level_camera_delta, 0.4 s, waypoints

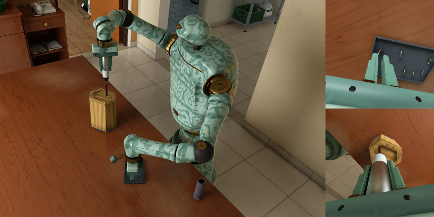R -207 736 1210, 0 100 0, -97 0 -26, 31. L -43 1096 867, 0 100 0, -5 0 100, 9. Base. Camera 1133, 6 62 78, 100 -9 0

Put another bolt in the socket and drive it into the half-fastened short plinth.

R502510498500500500469 L501510500500500500501
